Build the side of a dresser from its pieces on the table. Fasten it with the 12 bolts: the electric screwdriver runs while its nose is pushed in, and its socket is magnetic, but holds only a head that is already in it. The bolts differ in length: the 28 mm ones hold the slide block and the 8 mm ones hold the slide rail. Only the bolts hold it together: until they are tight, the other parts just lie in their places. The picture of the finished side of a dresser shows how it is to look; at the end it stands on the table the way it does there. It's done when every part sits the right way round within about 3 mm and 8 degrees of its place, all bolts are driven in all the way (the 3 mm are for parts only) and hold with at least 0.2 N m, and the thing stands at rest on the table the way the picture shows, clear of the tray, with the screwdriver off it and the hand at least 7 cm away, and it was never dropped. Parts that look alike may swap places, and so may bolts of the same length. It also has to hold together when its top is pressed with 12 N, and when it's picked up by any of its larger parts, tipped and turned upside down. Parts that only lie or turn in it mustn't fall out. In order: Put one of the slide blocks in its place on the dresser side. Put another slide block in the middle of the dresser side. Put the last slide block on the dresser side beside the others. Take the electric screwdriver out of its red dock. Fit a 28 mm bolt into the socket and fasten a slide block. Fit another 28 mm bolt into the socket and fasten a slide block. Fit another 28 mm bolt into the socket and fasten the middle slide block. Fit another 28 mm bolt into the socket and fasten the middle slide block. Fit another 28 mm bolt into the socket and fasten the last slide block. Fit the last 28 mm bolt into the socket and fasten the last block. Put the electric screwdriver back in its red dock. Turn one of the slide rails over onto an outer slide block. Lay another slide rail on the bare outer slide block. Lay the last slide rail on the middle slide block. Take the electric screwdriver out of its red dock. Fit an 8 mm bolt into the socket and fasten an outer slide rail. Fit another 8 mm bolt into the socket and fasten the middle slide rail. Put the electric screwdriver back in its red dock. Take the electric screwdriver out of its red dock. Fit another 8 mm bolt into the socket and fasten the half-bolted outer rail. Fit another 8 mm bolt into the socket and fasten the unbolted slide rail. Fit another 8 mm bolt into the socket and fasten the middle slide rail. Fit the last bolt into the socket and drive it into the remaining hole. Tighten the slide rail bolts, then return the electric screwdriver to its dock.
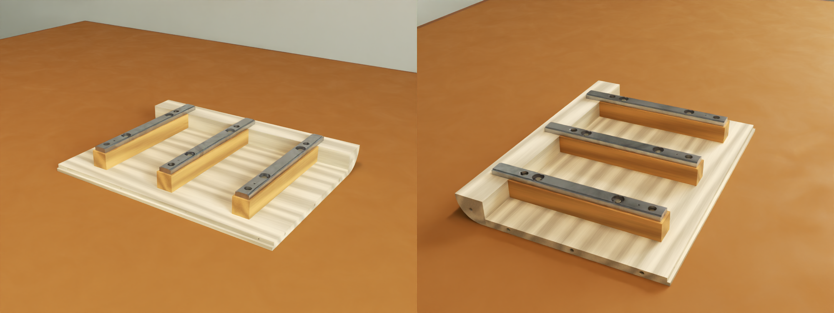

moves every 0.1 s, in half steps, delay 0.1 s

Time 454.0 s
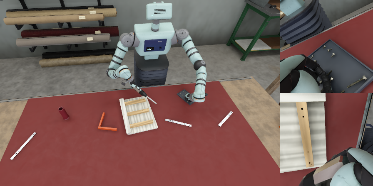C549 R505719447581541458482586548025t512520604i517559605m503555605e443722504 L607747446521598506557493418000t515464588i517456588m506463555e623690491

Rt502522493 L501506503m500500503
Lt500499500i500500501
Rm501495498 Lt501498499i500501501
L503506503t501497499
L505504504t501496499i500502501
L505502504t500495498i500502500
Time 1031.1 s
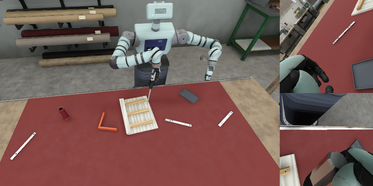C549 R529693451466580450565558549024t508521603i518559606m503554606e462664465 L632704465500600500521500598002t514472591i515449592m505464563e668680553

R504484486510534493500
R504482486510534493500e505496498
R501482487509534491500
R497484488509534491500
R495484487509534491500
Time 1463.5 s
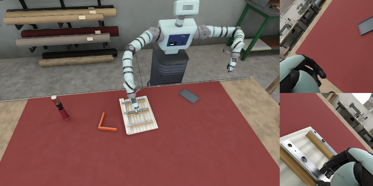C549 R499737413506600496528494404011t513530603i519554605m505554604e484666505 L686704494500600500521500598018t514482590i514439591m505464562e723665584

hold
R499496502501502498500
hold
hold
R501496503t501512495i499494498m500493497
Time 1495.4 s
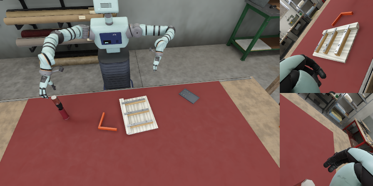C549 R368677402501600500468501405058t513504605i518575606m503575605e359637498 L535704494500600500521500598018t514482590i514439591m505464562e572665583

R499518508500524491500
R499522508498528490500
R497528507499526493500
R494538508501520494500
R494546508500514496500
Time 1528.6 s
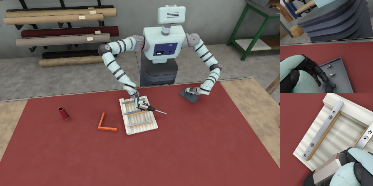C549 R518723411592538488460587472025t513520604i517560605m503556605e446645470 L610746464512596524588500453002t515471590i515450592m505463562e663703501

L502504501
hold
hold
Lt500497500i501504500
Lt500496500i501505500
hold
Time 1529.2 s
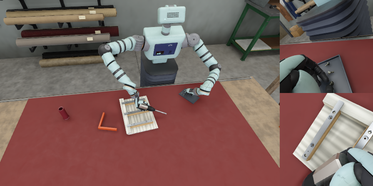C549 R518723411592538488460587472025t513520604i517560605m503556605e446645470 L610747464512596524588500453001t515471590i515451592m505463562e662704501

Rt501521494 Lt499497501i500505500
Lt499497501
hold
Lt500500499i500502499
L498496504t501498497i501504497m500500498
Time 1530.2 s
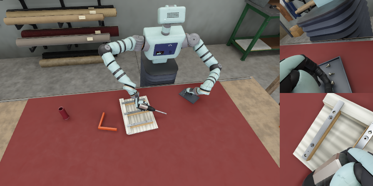C549 R518723411592538488460587472026t513520604i518560605m503556605e446645470 L610746465512596524588500453000t515467590i516456591m506463559e663703501

L502486501
L501490503m500500497
hold
Lm500500498
Lm500499498
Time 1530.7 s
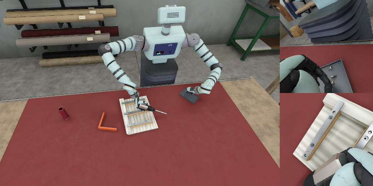C549 R518723411592538488460587472026t513520604i518560605m503556605e446645470 L610743464512596524588500453000t515467590i516456592m506463555e664701500

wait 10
Rt503521494 L499496502
L496496498500496500500e498510495
L493498492500488500500
L489498482500480500500
R501492503498500499500 L486494474498472499500
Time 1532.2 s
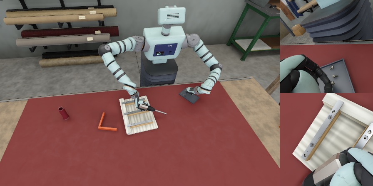C549 R518723411592538488460587472025t513520604i518560605m503556605e446646470 L609743464511596525590500457000t515467590i516456592m506462553e664703500

L483496470498468499500
L482496468499466502500
L481496465499464502500
L481496465498464499500
Rt501521494 L481496465498464499500
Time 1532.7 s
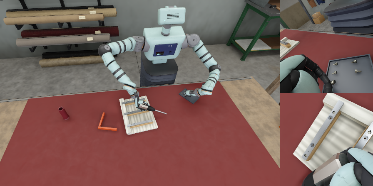C549 R518723411592538487460587471025t513520604i518560605m503556605e446645471 L604743454503596527599500486000t514467590i516456592m506462553e661705499

L480496467497464501500
L481498465497464501500
Rt502521493 L482498463500464500500
L483498466500464500500t502494496
L482498468498464499500e485514500
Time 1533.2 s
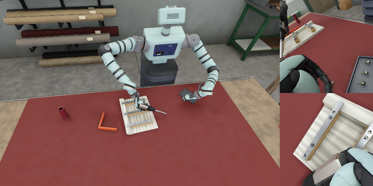C549 R518723411592538487460587471025t513520604i518560605m503556605e446645471 L598743444495596527598500520000t514467590i516457592m506462553e658706498

L482498468497464501500t502494497
L481498465497464501500
L481498465498464499500
L480498467498464499500
L479498469498464499500
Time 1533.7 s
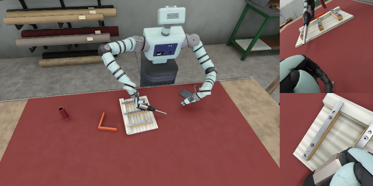C549 R518723411592538487460587471025t513520604i518560605m503556605e446645471 L592743434486596524586500551000t515467590i516457592m506462553e654709497

L479496469498464499500
L477496468497464501500
L477496468497462501500
L480496467498462499500
L482496468498464499500
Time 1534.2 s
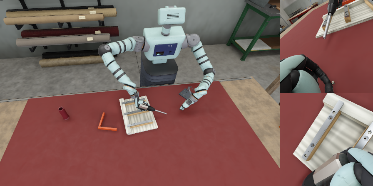C549 R518723411592538487460587471025t513520604i518560605m503556605e446645471 L586743424479596517563500578000t515467590i516457592m506462553e650710495

L483496466498464499500
L480496467500464500500
L479496469500464500500
R505496502 L478496470498464499500
R514500502 L479496473498464499500
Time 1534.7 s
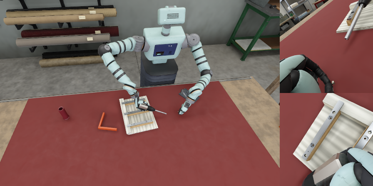C549 R518723411592538487460587471025t513520604i518560605m503556605e446645471 L580743413474596510533499594000t515467590i516457592m506462553e643711490

R523504502 L483498475498468499500
R535508500 L488504479498476499500
R542512499e541498468 L492508488498484499500
R544514500498502499500 L496510494498490499500e480508500
R541512501 L498510499
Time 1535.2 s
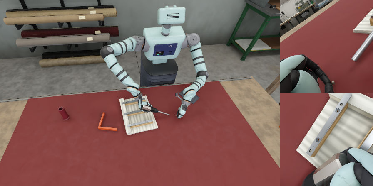C549 R525726410592538488460587472025t513520604i518560605m503556605e452645465 L575745406473596503508500600000t515467590i516457592m506462553e635711488

R534514502 L501516503
R527502499 L500504500
R518504504e524500485
R513502506 L500498504i501505497
R509500504
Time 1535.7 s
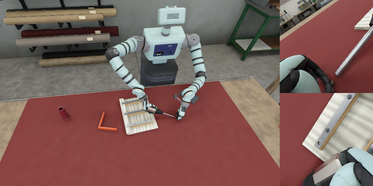C549 R533730409592537487460587471025t513520604i518560605m503556605e460645460 L575748406473596502507500600000t515467591i516457592m506462553e633714488

R505498504 L502496501
L501498503
L501496503
hold
Lt500493496
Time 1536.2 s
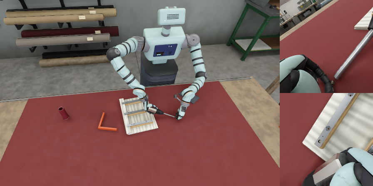C549 R534731409592537487460587471025t513520604i518560605m503556605e461644459 L575748406473596502507500600000t515467591i516457592m506462553e633714488

hold
hold
L501498503
hold
hold
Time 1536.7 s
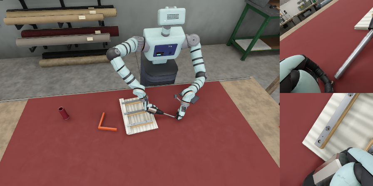C549 R534731409592537487460587471025t513520604i518560605m503556605e461644459 L575748406473596502507500600000t515467590i516457592m506462553e633714488

R503496503
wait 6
R502494505
R504494506
R506494507
R506496507 L501496503
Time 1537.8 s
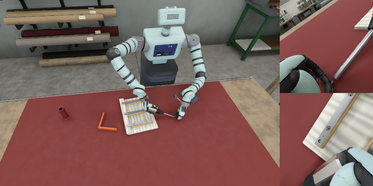C549 R534730409592537487460587471025t513520604i518560605m503556605e462644459 L575748406473596502507500600000t515467590i516457592m506462553e633714488

R504496506
hold
hold
hold
hold
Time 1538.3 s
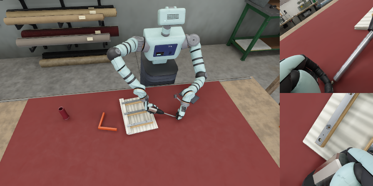C549 R535730410592537487460587471025t513520604i518560605m503556605e462644459 L575748406473596502507500600000t515467590i516457592m506462553e633714488

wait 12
R504496506
hold
R506494505
R508494506
hold
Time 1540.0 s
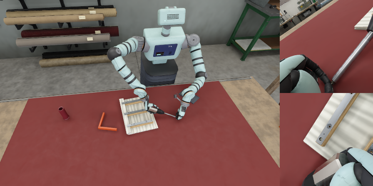C549 R535730410592537487460587471025t513520604i518560605m503556605e463643458 L575748406473596502507500600000t515467590i516457592m506462553e633714488

R506496507
R506496505
R507496503
R509496504
R509494504
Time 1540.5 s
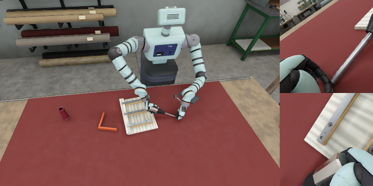C549 R536730410592537486460587471025t513520604i518560605m503556605e464642458 L575748406473596502507500600000t514467590i516457592m506462553e634714488

R511494505
R511496505
R511496505 Lt502493496
R514498504
R514498504
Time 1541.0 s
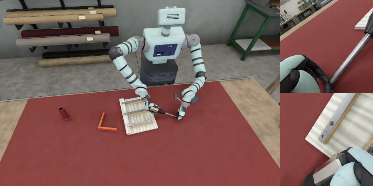C549 R537730410592538486460587471025t513520604i518560605m503556605e466642457 L575748406473596502507500600000t514467590i516456592m506462553e634714488

R512498503
R511498505
R511498505 L497496503
Rt502520494m501491496 L497498503
hold
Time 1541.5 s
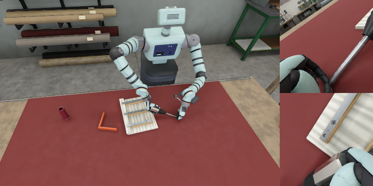C549 R538730410592538486460587471025t513520604i518560605m503556605e467642457 L576748406473596502506500600000t514466590i516456592m506462553e634714488

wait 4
Lt503494497
hold
hold
hold
Lt502497499i501503498
Lt499500500i500501500
Lt500501500i500499500
Lt500502500i500498500
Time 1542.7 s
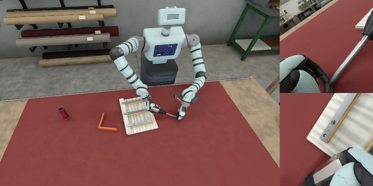C549 R538730410592538486460587471025t513520604i518560605m504556605e467642457 L576748405473596502506500600000t514466590i516456592m506462553e634714488

Lt501503500i500498500
Lt501503500i500497500
Lt502504500i499496500
Lt502504500i499496500
Lt502503500i499497500
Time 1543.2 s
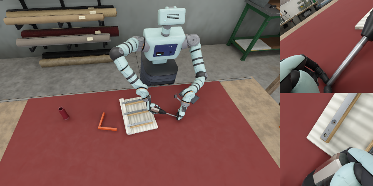C549 R539730410592538487460587471025t513520604i518560605m504556605e467642457 L575748406473596502507500600001t513471590i516452592m506462553e634714488

hold
Lt500499500i499498500
Lt499498500
R500496504 Lt499497500
R498494505 Li500500501
R492494507 Li500501501
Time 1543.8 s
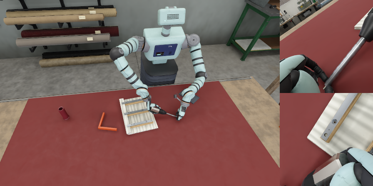C549 R539730410592537487460587471025t513520604i518560605m504556605e467642457 L575748406473596502507500600004t514472590i515449592m506462553e633714488

R486494507
R481494507
R480490506 Li500501500
R482486505
R489488506
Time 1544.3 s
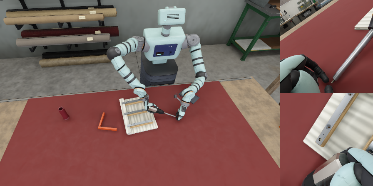C549 R534729410592538487460587471025t513520604i518560605m504556605e462643459 L575748406473596502507500600002t514471590i515450592m506462553e633714488

R494492504 Li500501500
R498494504
hold
hold
hold
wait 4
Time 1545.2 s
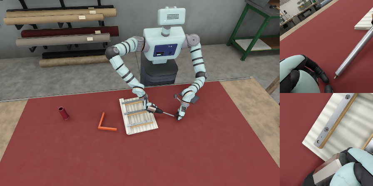C549 R533728410592537487460587471025t513520604i518560605m504556605e460643460 L575748406473596502507500600001t514470590i515451592m506462553e633714488

hold
Li499499501
hold
hold
hold
Rm501492497
Li500499500
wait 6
Li499499501
hold
Rt503520494
hold
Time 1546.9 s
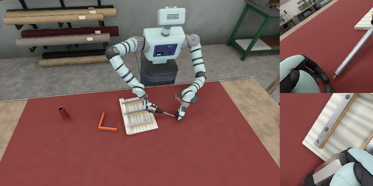C549 R533728410592537487460587471025t513520604i518560605m504556605e460643460 L575748406473596502507500600001t514470590i515450592m506462553e633714488

hold
hold
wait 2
Rt501520494
hold
hold
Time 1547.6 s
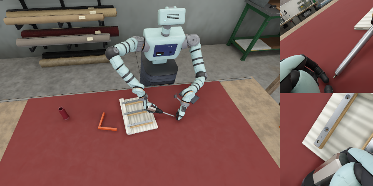C549 R533728410592537487460587471026t513520604i518560605m504556605e460643460 L575748406473596502507500600001t514470590i515450592m506462553e633714488

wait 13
Rt502520494
hold
hold
Rm500492497
hold
hold
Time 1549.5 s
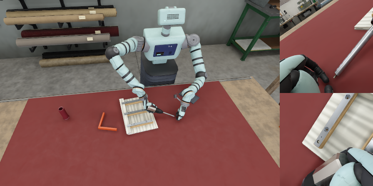C549 R533728410592537487460587471026t513520604i518560605m504556605e460643460 L575748406473596502507500600001t514470590i515450592m506462553e633714488

hold
hold
hold
hold
hold
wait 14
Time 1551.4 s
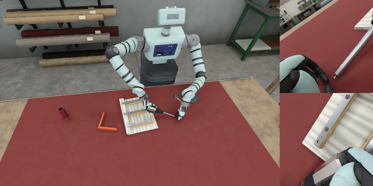C549 R533728410592537487460587471025t513520604i518560605m504556605e460643460 L575748406473596502507500600001t514470590i515450592m506462553e633714488

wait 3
Lt500499500i500499501
R497490503 L501494503
R489484504 L501486503
R481470503500498500500 L499470502499500497500
R473454497499494502500 L499454502500500491500t501501500i500499499m500501504
R472440489497486507500 L497442503499500482500i500500499m500500505
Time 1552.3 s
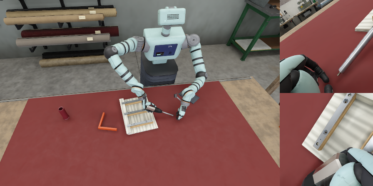C549 R530726410592538487460587471025t513520604i518560605m504556605e456643463 L575745405474597501507500600001t514469590i515450593m506462553e634714487

R473430481495480511500 L497434503498500475500t501502501m500500505
R477424472494474513500 L498430504499500473500m500500505
R480424467493470515500 L500436504499500473500m500501504
R485436465492470514500 L500452504498500479500m500501503e483464479
R485450465491470516500 L499472502500500489500
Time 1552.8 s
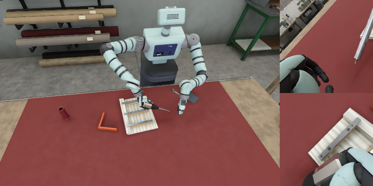C549 R522708404588547504458581459025t513520604i518560605m504556605e450641468 L575729406495600500507500600002t515471590i515449592m506463560e630705480

R486460467491468516500 L499486502500500496500m500500501
R487470470491468516500
R489470471489470515500
R491472472487472514500 L501496503500500500500
R490474474487472514500
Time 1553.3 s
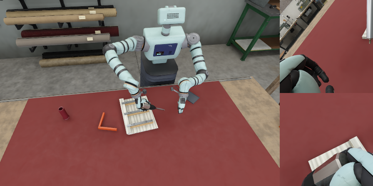C549 R518699395576561524462571441025t513520604i518560605m504556605e456641464 L575726405501600500507500600002t515472591i515449592m506464562e629702479

R491474476487470514500
R492476479487470514500 L503496503
R492476479487472514500
R491478481485472513500
R491478485485470513500
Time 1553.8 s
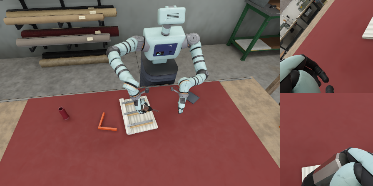C549 R514694388558573535472559424025t513520604i518560605m504556605e462641459 L575725405501600500507500600002t515472591i515449592m506464562e629702479

R492478488485472513500
R494476489483472512500
R492478490483472512500e516496494
R491478491482472510500t501520494
R490480493482472510500
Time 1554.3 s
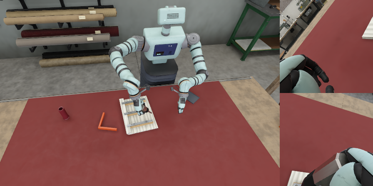C549 R510690383538585537489544411025t513520604i518560605m504556605e466641458 L575725406501600500507500600002t515472591i515449592m506464562e629703479

R489478495482472510500
R487482499482472510500
R485482500481472509500
R485484500479472508500
R485486500480472506500t502521494
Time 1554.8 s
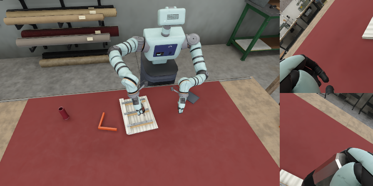C549 R506686381520593530511528405025t513520604i518560605m504556605e464641459 L575725406501600500507500600002t515472591i515449592m506464562e629703478

R481490503480472506500
R480496506480472506500
R478502505480474504500
R478506505479474502500
R479512504482478501500
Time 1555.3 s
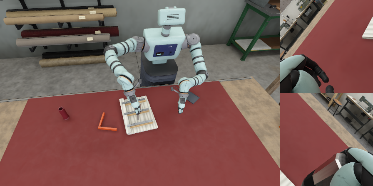C549 R500686380508599515535511407025t512520604i518559605m504556605e456643463 L575725406501600500507500600002t515472591i515449592m506464562e629703478

R480520504487484501500
R487520505491490500500t503521493
R498514505
R502506505500498500500
hold
